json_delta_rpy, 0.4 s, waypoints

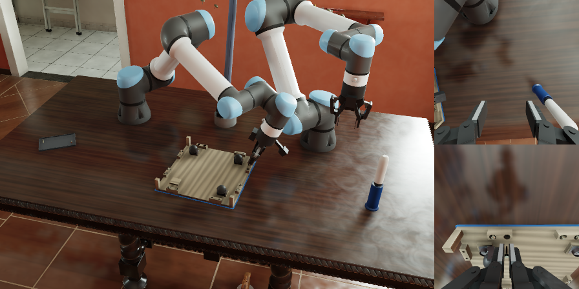R 352 191 76, -4 -37 -93, 100 -9 0, 6. L 329 504 276, 0 0 -100, 9 100 0, 56. Camera 1724 400 1075, -80 -20 -56, -25 97 1

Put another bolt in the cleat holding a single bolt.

{"right": {"position": {"x": 0.0, "y": -0.1, "z": -4.1}, "grip": 0.00}, "left": {"position": {"x": 0.1, "y": -0.1, "z": 0.0}}}
